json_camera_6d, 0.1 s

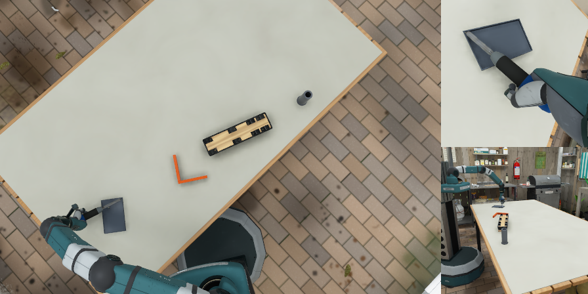R -617 280 1335, -33 -43 84, 40 74 53, 0, tips 36 63 102, 19 35 71, 6 36 69. Base. Camera 1386, 1 -11 -99
{"arm": {"position": [-0.617, 0.280, 1.335], "rotation": [0.856, -0.513, 0.069, 0.402, 0.744, 0.534], "gripper": 0.000, "thumb": [0.036, 0.063, 0.102], "index": [0.019, 0.035, 0.071], "middle": [0.006, 0.036, 0.069]}, "base": [0.000, 0.000, 0.000]}

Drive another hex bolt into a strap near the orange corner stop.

{"arm": {"position": [-0.613, 0.277, 1.337], "rotation": [0.847, -0.527, 0.072, 0.411, 0.735, 0.540], "gripper": 0.000, "thumb": [0.034, 0.065, 0.101], "index": [0.021, 0.045, 0.058], "middle": [0.006, 0.045, 0.054]}, "base": [0.000, 0.000, -0.001]}
